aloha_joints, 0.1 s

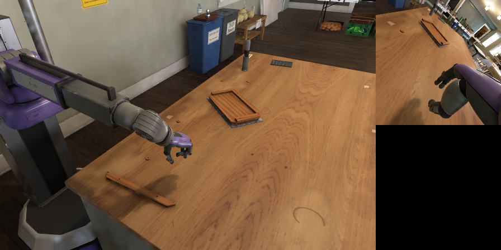R joints -2 87 202 35 -78 -78, 747 130 98, 0 -1 -100, 26 96 -1, 38, tips 15 21 122, 23 74 123, 6 74 123, -9 31 78, -18 32 70. Torso joints 595. Base. Camera 1155 -381 698, -47 67 -58, 82 57 -2
[-0.030, 1.521, 0.202, 0.617, -1.357, -1.360, 0.41, 0.015, 0.021, 0.122, 0.023, 0.074, 0.123, 0.006, 0.074, 0.123, -0.009, 0.031, 0.078, -0.018, 0.032, 0.070, 0.595, 0.000, 0.000, 0.000]

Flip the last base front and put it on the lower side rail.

[0.013, 1.520, 0.192, 0.628, -1.423, -1.454, 0.41, 0.015, 0.021, 0.122, 0.023, 0.074, 0.123, 0.006, 0.074, 0.123, -0.009, 0.031, 0.078, -0.018, 0.032, 0.070, 0.595, 0.000, 0.000, 0.000]
